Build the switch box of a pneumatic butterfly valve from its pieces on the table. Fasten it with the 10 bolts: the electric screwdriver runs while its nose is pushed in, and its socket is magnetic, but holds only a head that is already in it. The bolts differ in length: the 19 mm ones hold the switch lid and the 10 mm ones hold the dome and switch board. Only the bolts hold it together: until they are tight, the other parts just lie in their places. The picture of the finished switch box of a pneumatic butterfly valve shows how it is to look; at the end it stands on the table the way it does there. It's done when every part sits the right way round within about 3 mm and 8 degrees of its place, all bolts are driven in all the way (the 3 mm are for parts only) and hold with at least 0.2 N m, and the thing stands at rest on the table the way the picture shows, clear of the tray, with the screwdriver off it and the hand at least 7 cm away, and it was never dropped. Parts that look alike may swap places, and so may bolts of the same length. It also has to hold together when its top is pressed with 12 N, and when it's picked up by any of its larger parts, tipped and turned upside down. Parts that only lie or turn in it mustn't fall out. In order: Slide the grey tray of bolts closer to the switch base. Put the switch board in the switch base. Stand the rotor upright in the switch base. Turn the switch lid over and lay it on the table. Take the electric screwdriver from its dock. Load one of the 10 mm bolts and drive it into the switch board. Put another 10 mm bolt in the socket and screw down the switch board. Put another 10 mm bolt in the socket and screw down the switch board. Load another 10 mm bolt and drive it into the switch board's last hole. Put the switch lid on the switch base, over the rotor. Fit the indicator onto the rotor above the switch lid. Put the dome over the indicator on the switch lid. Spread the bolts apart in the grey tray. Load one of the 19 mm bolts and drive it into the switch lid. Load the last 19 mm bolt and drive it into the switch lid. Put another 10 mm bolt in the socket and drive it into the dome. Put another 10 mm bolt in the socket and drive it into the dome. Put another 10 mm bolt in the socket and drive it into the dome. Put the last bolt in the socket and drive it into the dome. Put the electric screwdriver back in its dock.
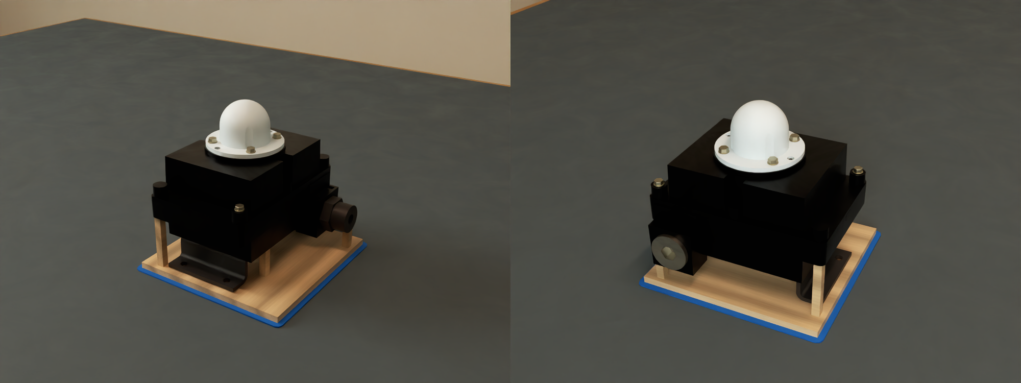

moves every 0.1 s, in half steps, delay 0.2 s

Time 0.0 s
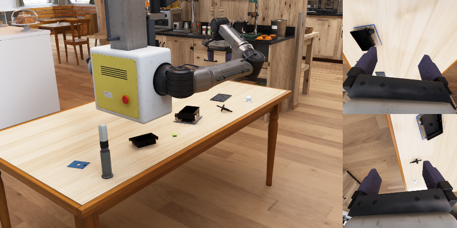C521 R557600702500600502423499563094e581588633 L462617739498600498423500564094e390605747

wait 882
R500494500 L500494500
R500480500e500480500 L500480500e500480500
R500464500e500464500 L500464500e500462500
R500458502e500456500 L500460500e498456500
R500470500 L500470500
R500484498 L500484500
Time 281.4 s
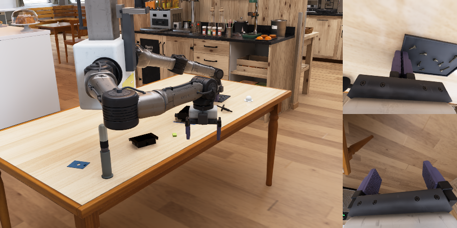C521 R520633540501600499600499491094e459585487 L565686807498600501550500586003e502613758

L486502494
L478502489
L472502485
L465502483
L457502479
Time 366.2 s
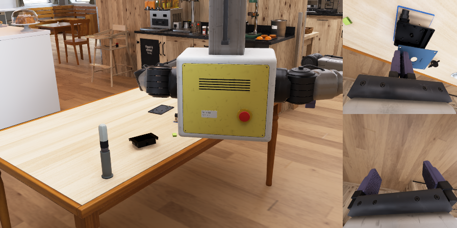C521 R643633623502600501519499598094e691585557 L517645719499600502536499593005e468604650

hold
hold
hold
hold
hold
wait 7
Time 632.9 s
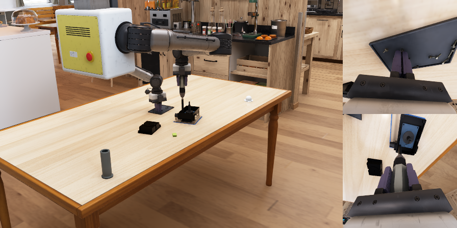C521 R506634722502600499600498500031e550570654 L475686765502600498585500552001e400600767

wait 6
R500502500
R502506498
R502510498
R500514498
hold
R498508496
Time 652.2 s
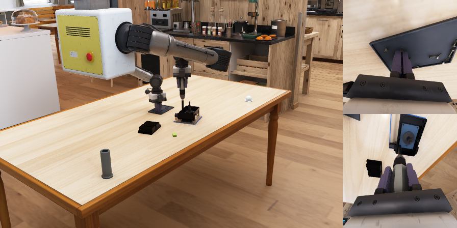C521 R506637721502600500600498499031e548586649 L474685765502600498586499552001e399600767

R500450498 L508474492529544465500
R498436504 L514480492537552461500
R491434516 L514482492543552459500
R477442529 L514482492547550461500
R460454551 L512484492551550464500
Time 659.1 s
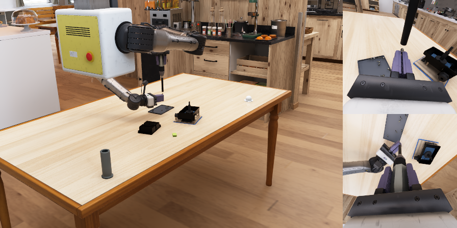C521 R478612757502600499600498499031e523573688 L482662755588501547547498412001e379613762

L502490500
L504494502
L506496502
hold
L504498500
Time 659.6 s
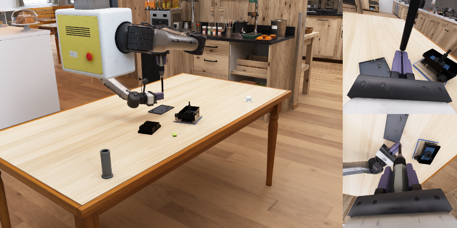C521 R478612757502600499600498499031e523573688 L482659756588501547547498412001e378612763

L500498500496500510500
L498498500489500520500
R500498500 L494498500487500524500
L494500498489502520500
L494500498494502514500
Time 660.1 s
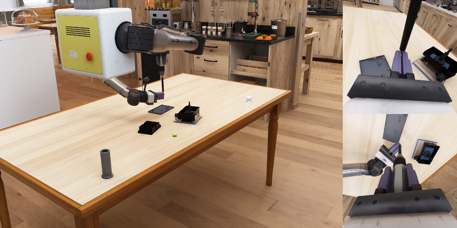C521 R478612757503600500600497499031e523573688 L482659755588513547547497412001e377609765

L496500498496500506500
hold
hold
hold
hold
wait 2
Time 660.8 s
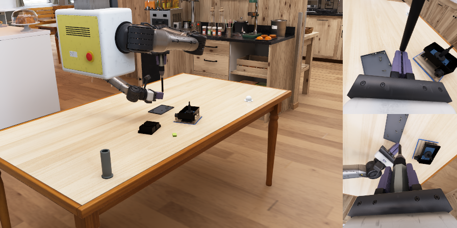C521 R478612757501600499600499499031e524573688 L481659755587520545547497412001e376607767

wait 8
L500500502
R500500500500494500500
R500500500500464500500
R500498500498436498500
R500498500498440498500
R500498500500458500500
R500500500500470500500
R500500500500470500500e502484502
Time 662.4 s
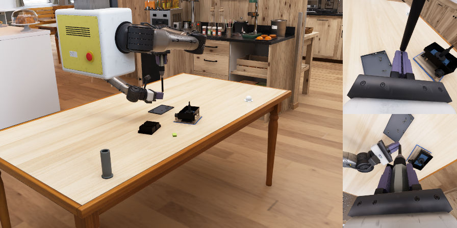C521 R478612757502600500595498532031e524572688 L481659755587520545547497412001e376607767

R494500500500470500500e506424508
R500498500500502500500e508406506
R504496500500556500500
R504498500500596500500e500486500
R500500500498610500500 Le504500506
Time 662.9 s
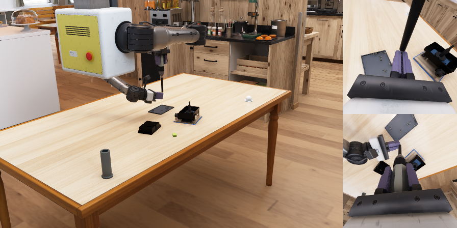C521 R478612757502600501589498545031e525559689 L481659755587520545547497412001e376607766

R500498500498612500500e498496502
R500500500500612500500
R500494498500588500500
R502500500498546500500
L500498500
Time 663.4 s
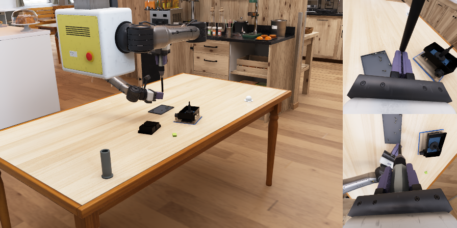C521 R478612758501600499592499462031e525559689 L481659755587520545547497412001e377606767

R500498500
L500496502
hold
hold
hold
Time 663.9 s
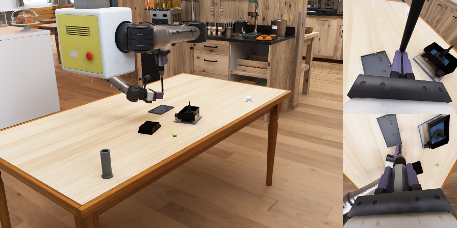C521 R479612758501600499583499444031e525559689 L481659755587520545547497412001e377606767

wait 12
L502500502
L502502500
Re498486502 L500504500
Re498472504 Le500506500
Re496462504
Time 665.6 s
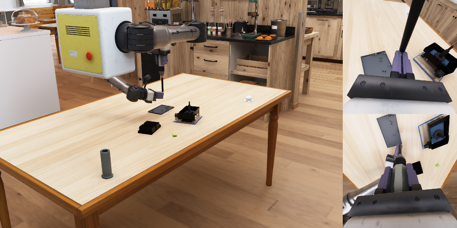C521 R479612758501600499583499444031e525559689 L481659755587520545547497412001e377606767

R500496500498484500500
R500492500498442500500
R500498500498406500500
R500498498498390500500e502500498 L500502500
R502498498498386500500
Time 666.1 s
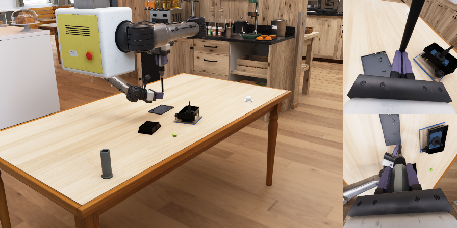C521 R478612758501600499597498476031e525555689 L481659755587520546547497412001e377606767

R502496498498386500500
R498496496500404498500
R498496496500446498500
hold
hold
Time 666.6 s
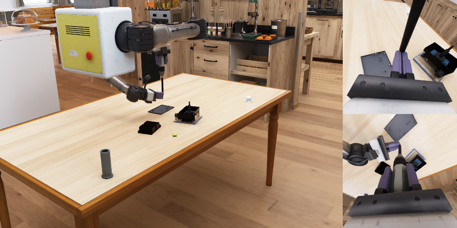C521 R478612756502600502583497556031e526556689 L481659755587520545547497412001e377606767

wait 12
L500500500500500500515
L500502500500500500508
hold
R500498500
hold
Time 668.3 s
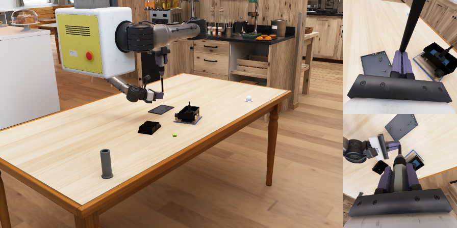C521 R478612756502600501583498556031e525556689 L481659755587520545547497412001e377606767

hold
R500498500
L498500498
L492504496
L486508494
L484508491
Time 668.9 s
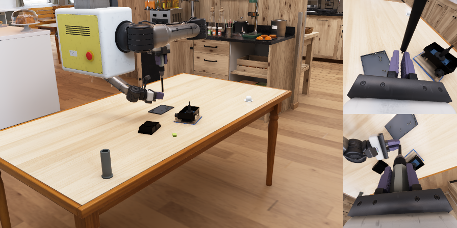C521 R478612756502600501583498556031e525556689 L481660755587520545547497412009e377606767

L488506494
hold
hold
hold
hold
hold
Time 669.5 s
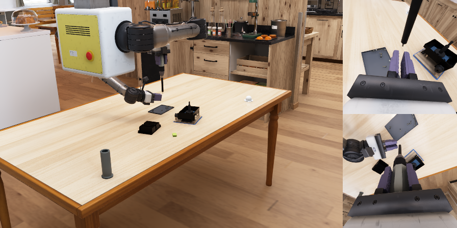C521 R478612756502600501583498556031e525556689 L478661753587520545547497412009e375608766

hold
hold
hold
hold
hold
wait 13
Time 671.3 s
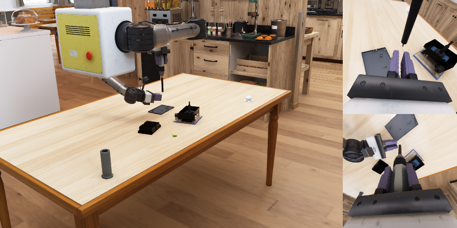C521 R478612756502600501583498556031e525556689 L478661753587520545547497412009e375607766

hold
hold
hold
hold
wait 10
R506498500 L498500502496500502500
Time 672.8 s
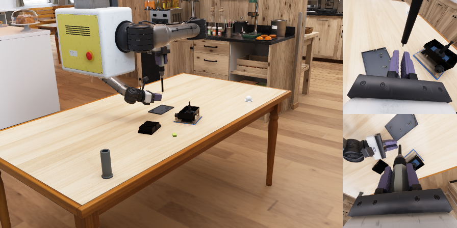C521 R478612756502600501583498556031e525556689 L478661753587520545547497412009e375607766

R520500495500504500500e512514488 L498504504486498506500
R538502485500512502500 L496510506472496511500e494486514
R563504474500522502500e543508461 L494516508451496520500
R581506463498530500500 L488524508435492528500
R591500459500534500500 L486518510429488532500
R593506457500534500500 L484524511429484536500e519432531
